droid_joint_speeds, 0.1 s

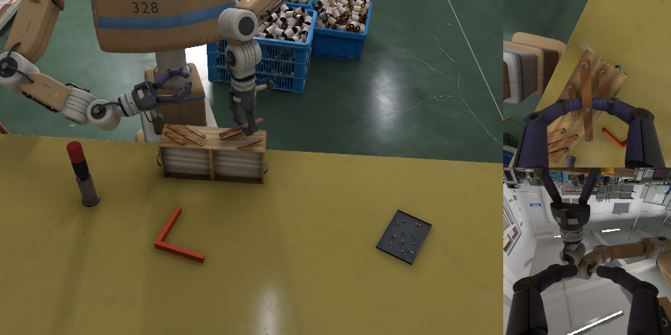R joints 49 34 -72 92 0 43 -30, 400 4 1074, 0 95 31, -100 0 0, 25, tips 0 -21 130, 0 20 131. L joints 105 6 -115 77 -70 19 -5, 442 128 914, -1 0 -100, 97 24 -1, 8, tips 0 13 129, 0 -12 130. Torso joints 499. Base. Camera 1437 -134 1781, -69 20 -70, 27 96 1

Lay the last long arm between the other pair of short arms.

[0.00, 0.00, 0.00, 0.00, 0.00, 0.00, 0.00, 0.80, 0.000, 0.000, 0.000, 0.000, 0.000, 0.000, -0.01, 0.00, -0.01, -0.02, 0.01, 0.00, -0.02, 1.00, 0.000, 0.000, 0.000, 0.000, 0.000, 0.000, 0.000, 0.000, 0.000, 0.00]
